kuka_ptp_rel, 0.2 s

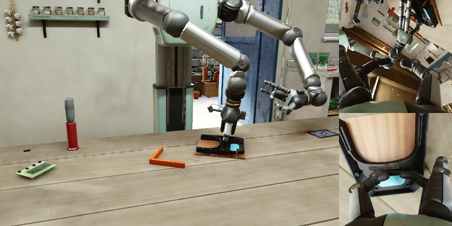R joints 77 -11 -121 60 -65 7 15, 471 49 798, -11 -9 -99, -85 52 5, 20, tips 0 -22 130, 23 91 139, 0 15 131, -23 89 140. L joints 42 63 -91 70 5 82 -14, 441 281 937, 0 -100 0, 87 0 -50, 18, tips 0 19 129, 23 -103 129, 0 -17 131, -23 -103 129. Torso joints 830. Base. Camera 1482 -482 1211, -93 27 -26, 28 96 0

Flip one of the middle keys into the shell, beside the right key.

R: PTP_REL {A1 -1.41, A2 -0.57, A3 -0.90, A4 -2.01, A5 0.87, A6 -0.04, A7 -0.90}
R: GRIP(4.7)
R: SET_index({index_x 0.0, index_y 1.4, index_z -1.2})
R: SET_middle({middle_x 0.0, middle_y 1.1, middle_z 0.0})
R: SET_ring({ring_x 0.0, ring_y 1.3, ring_z -0.7})
L: PTP_REL {A1 -0.03, A2 -0.02, A3 0.03, A4 -0.06, A5 0.01, A6 0.05, A7 0.00}
L: GRIP(18.7)
